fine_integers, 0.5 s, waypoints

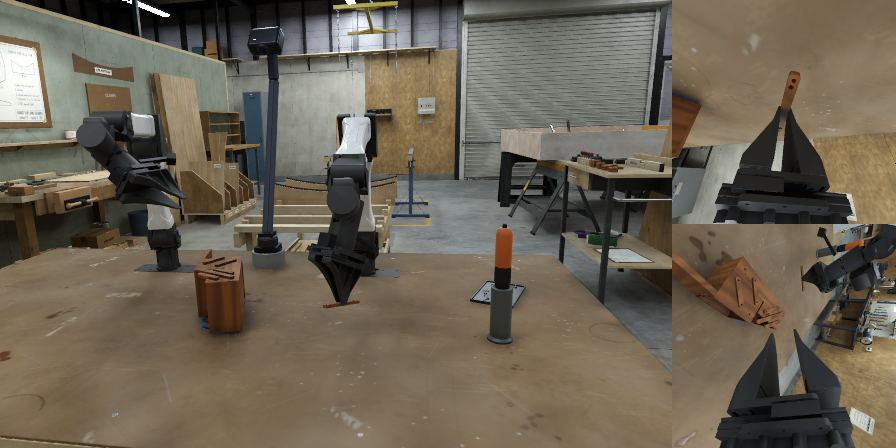R 381 -70 262, 15 77 -62, 11 61 79, 25. L 456 301 75, 40 -19 -90, 53 84 6, 10. Camera 1331 450 419, -96 -17 -21, -17 99 -3
38102,-6955,26214,2512,27415,13336,2548,45617,30114,7508,7652,25726,-994,956

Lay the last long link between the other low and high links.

39746,-256,29655,8794,29491,17479,2548,42706,22011,16450,9308,20190,-1665,0
